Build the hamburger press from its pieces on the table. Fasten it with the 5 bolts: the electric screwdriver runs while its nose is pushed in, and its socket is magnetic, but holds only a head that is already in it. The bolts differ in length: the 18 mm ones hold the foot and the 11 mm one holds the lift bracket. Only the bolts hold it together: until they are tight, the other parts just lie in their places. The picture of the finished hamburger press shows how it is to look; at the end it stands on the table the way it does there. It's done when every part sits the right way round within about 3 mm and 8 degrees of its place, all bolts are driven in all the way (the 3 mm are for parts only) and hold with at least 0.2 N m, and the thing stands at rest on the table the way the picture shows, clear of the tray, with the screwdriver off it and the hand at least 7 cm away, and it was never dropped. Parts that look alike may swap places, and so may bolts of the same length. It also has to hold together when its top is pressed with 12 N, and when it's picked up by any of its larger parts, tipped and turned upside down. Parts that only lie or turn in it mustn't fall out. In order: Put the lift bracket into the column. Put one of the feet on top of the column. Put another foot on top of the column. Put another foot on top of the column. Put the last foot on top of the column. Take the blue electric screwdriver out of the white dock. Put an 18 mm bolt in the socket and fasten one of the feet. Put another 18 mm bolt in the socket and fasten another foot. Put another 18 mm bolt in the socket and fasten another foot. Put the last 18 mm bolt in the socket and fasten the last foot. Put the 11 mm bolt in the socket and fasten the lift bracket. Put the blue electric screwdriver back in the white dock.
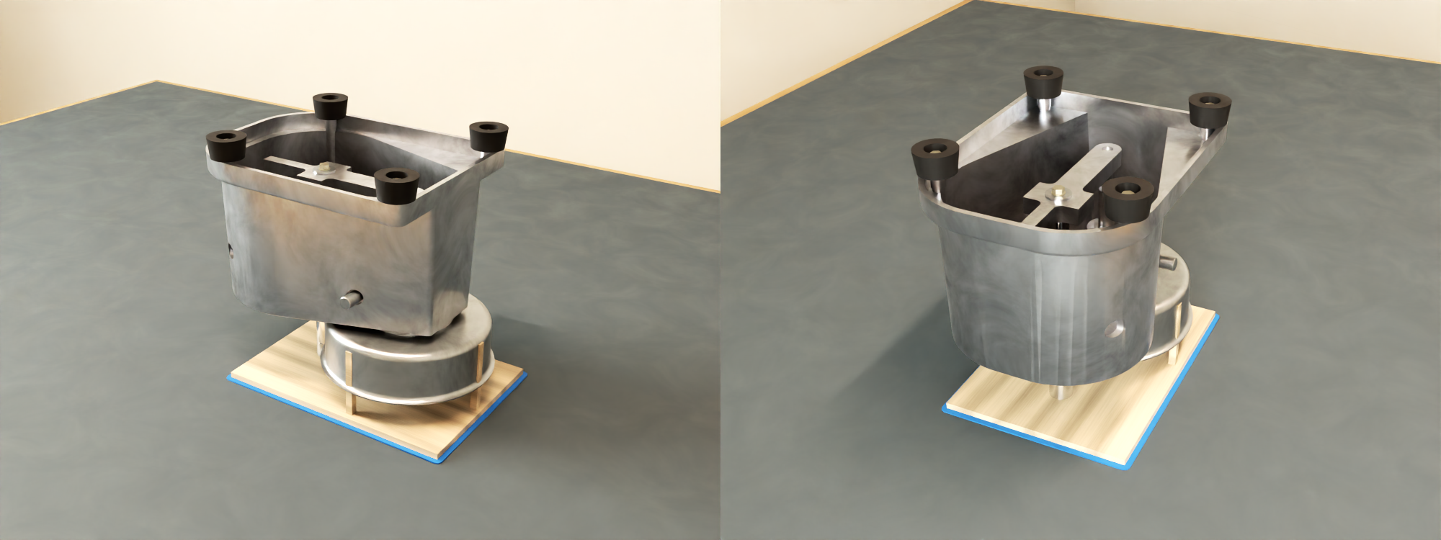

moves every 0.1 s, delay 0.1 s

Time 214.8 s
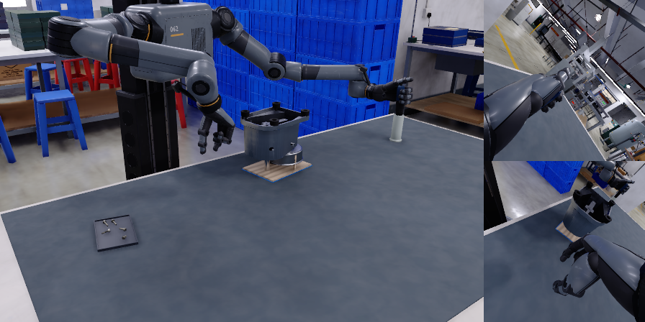C523 R472616539478597488564524573027t517517624i526576625m506544574r487540566e385539540 L647606657505501400400501495000t568405579i526440591m506443590r486440593e531591711

R469519462494505501500 Lm500503495r500504495
R469519461494505501500 L499500502i500503496r500503496
R469518461494506501500 Li500503496m500503495r500503497
R470517462494506501500 Lr500503497
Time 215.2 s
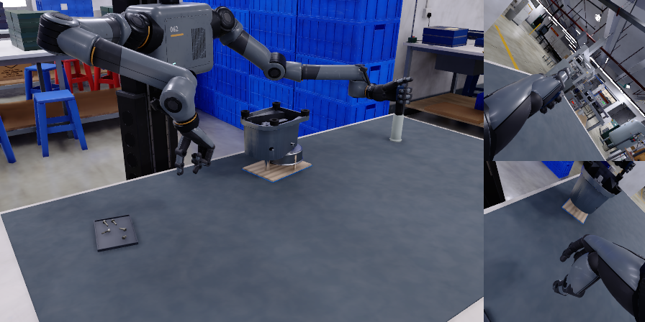C523 R460624523475595482568530567027t517517624i526576625m506544574r487540566e381538541 L647606657505501400400502495000t568405579i525443588m506445587r486444589e531591711

R471515463495504501500 L500501503i500503496r500503497
R474513466496503501500 Lm500502495r500503497
R480509474 Li500503496m500502495r500503496
R486506483 Lm500502495
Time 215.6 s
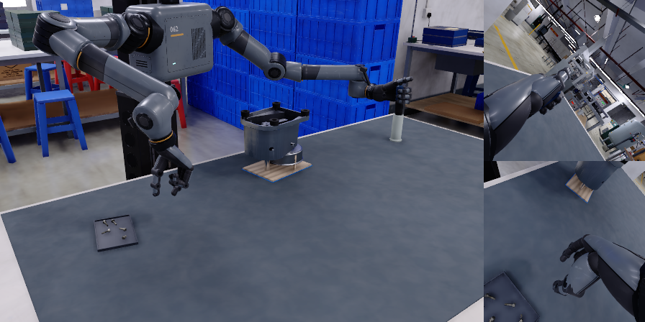C523 R446631505472593478573536559027t517517624i526576625m506544574r487540566e378539542 L647606657505500400400502495000t568406579i525446586m506448586r486446587e531591710

R493502491499500500500 Li500502496m500502495
Li500502496m500502495r500502496
Li500502496
Li500502496m500502495r500502496
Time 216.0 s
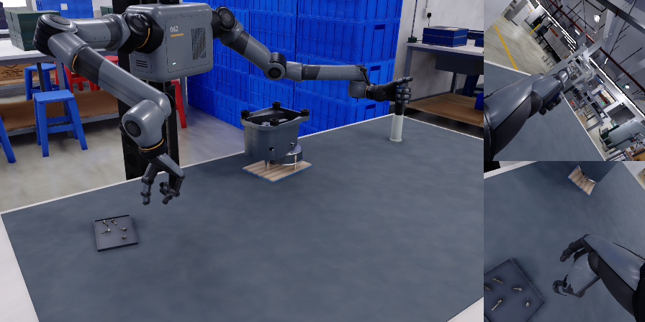C523 R443633502472593477572536559027t517517624i526576625m506544574r487540566e379539542 L647606657505500400400502495000t569406579i525448585m506450584r486448585e531591710

Lt498499501i500502496
Li500502496m500502495r500502496
Li500502496
Li500502496m500502495r500502496
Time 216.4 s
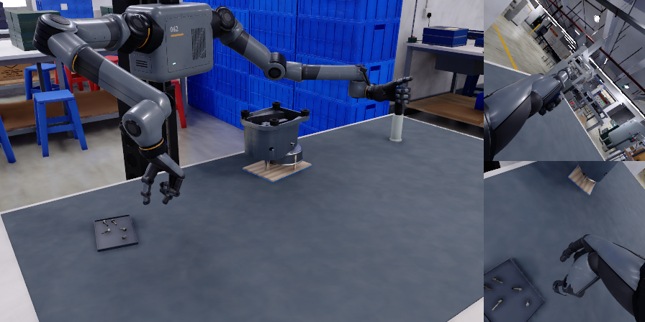C523 R443633502472593477572536559027t517517624i526576625m506544574r487540566e379539542 L647606657505500400400503495000t570406579i525450584m506452583r486449584e531591710

Li500502496
Li500502496m500502495r500502496
Li500502496
Li500502495r500502496
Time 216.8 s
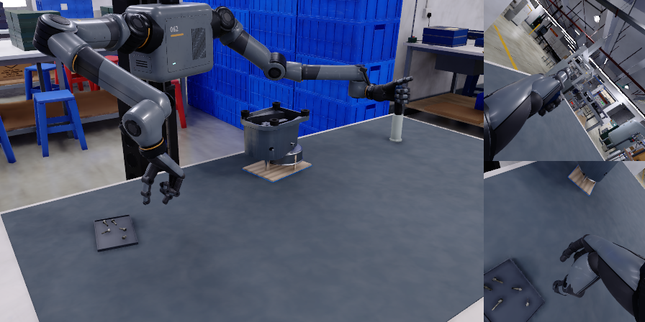C523 R443633502472593477572536559027t517517624i526576625m506544574r487540566e379539542 L647606657505500400400502495000t569405579i525452582m506453582r486450583e531591710

Lm500501495
Li500502495m500501495r500502496
Lm500501495
Lm500501495
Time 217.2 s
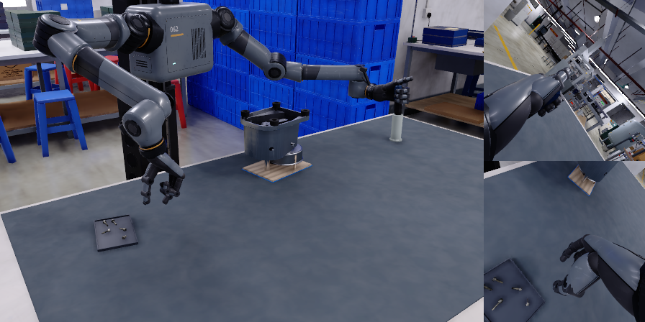C523 R443633502472593477572536559027t517517624i526576625m506544574r487540566e379539542 L647606657505500400400503495000t569405579i525454581m506455580r487452582e531591710

Li500502495m500501495r500502496
Lm500501495
Lm500501495
Li500501495m500501495
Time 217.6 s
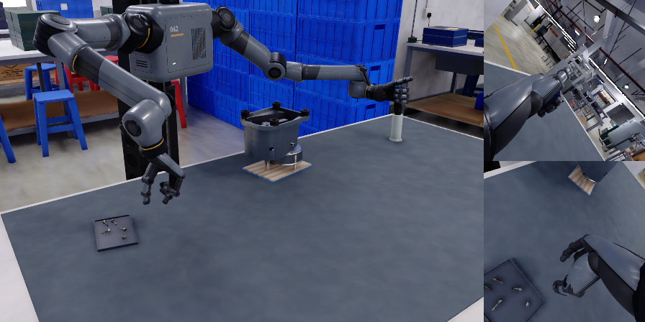C523 R443633502472593477572536559027t517517624i526576625m506544574r487540566e379539542 L647606657505500400400503495000t569405579i525455580m506456579r487453581e531591710

Li500501495m500501495r500502496
hold
Li500501495m500501495
Li500501495m500501495
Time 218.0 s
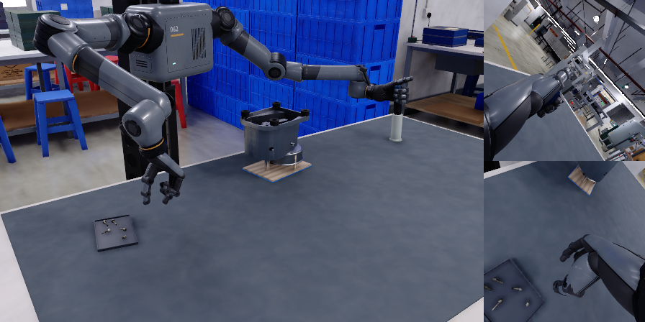C523 R443633502472593477572536559027t517517624i526576625m506544574r487540566e379539542 L647606657505500400400503495000t569405579i524456579m506457579r487454580e531591710

Lr500501496
Li500501495m500501494
Lr500501496
Li500501495
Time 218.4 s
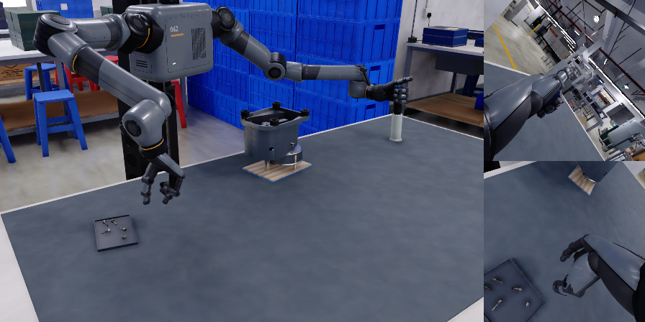C523 R443633502472593477572536559027t517517624i526576625m506544574r487540566e379539542 L647606657505500400400503495000t569405579i524457579m506458578r487455579e531591710

Lr500501496
Li500501495
Lr500501496
Lm500501494
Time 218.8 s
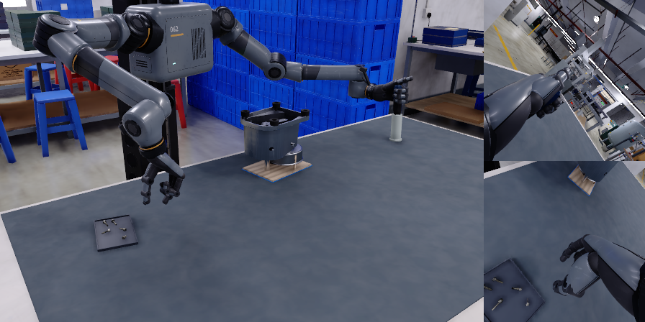C523 R443633502472593477572536559027t517517624i526576625m506544574r487540566e379539542 L647606657505500400400503495000t569405579i524458578m506459577r487456579e531591710

Li500501495r500501496
hold
Rt500499500i500501500 Li500501495r500501496
Rt500494501i501508502
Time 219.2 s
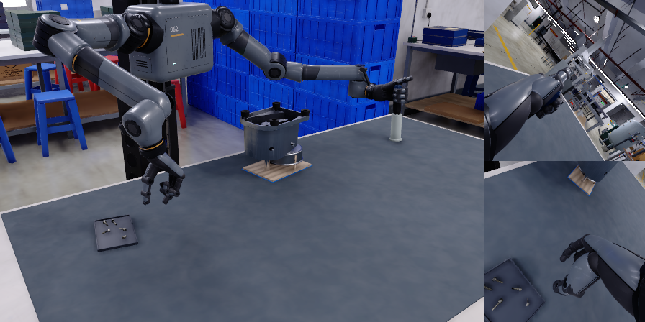C523 R443633502472593477572536559027t517517624i526576625m506544574r487540566e379539542 L647606657505500400400503495000t569405579i524458578m506459576r487457578e531591710

Rt500484501i502518501 Li500501495r500501496
Rt500476499i502524499
Rt500477497i502520497 Lr500501496
Li500501495m500500494
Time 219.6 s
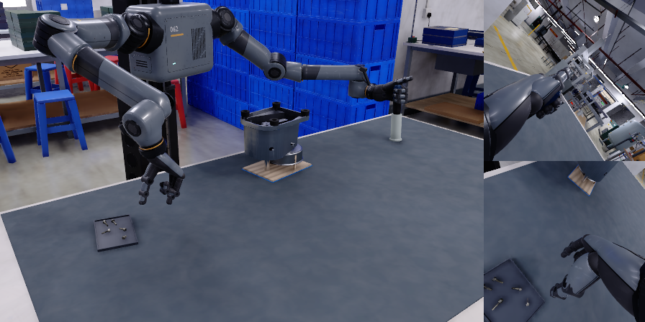C523 R443633502472593477572536559057t517498624i528598626m506544574r487540566e379539542 L647606657505500400400503495000t569406579i524459577m506460576r487457578e531591710

hold
Ri500502500 Lr500501496
Li500501495m500500494
hold
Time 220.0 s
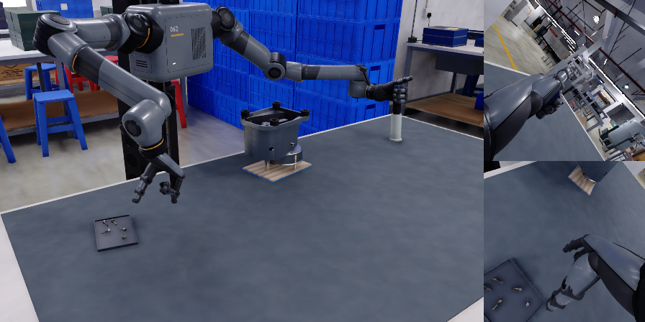C523 R443633502472593477572536559071t516487622i529606624m506544574r487540566e379539542 L647606657505500400400503495000t569406579i524459577m506460575r487458577e531591710

Lr500501496
Li500501495m500500494
hold
hold
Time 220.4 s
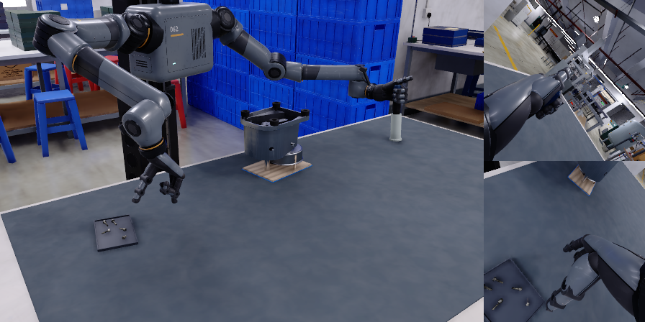C523 R443633502472593477572536559071t516487622i529605624m506544574r487540566e379539542 L647606657505500400400503495000t570406579i524459577m506461575r487458576e531591710

Rt501505501i500496501 Li500501494m500500494r500501496
R497501499500503499500t500514502i499489501 L500494504
R494502496499507498500t500517499i498485500 L500483504502499502500
R492502494498511497500t500515493i499487497 L500472504m500500494r500501496
R493502494498514496500t500514487i499488490 L499468503
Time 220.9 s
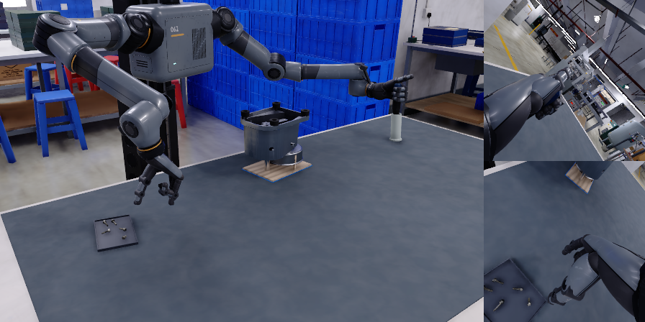C523 R442633500472593478577536553049t517503622i528591624m506544574r487540566e377538543 L647601657505500400400502495000t570406579i524460576m506461574r487458576e530591713

R493501494498516496500t500512487i499488485 L499467504
R492500494498517496500t500511491i499490488 L499465504m500500494
R493500493498518495500t500510496i499490494 L500466504
R492500493498518495500t500510499i499490499 L500467504503498502500
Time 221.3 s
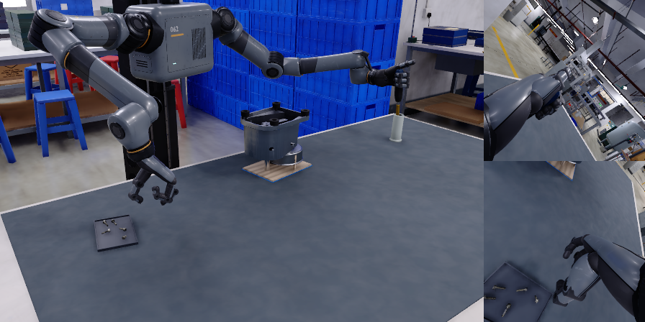C523 R439634498473595482590532530026t517518608i527576610m506544574r487540566e374535545 L647587657505499400400503495000t570406579i524460576m506462574r487459576e529589719

R491501493498517495500t500511500i499488500 L500470504r500501496e502485522
R491501493498517495500i499488500 L499476503503499502500
R490502493498517494500i499494500 L499484502i500500495m500500495r500501496
R490503492499517494500t500503499i499496499 L500493500502500501500i500500495m500500495
